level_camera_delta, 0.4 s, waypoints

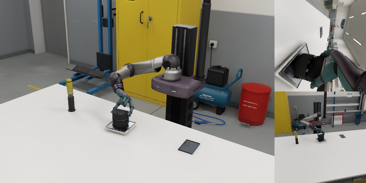R -79 783 1572, -29 63 -72, 91 -5 -41, 89, tips 15 -8 124, 24 96 125, 6 97 125, -10 43 56, -22 42 51. Base. Camera 880, 1 38 92, 100 -1 0

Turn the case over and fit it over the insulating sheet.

R500507500500500500485t500516503i500488501m500493500r500500500l500500500 B500500500
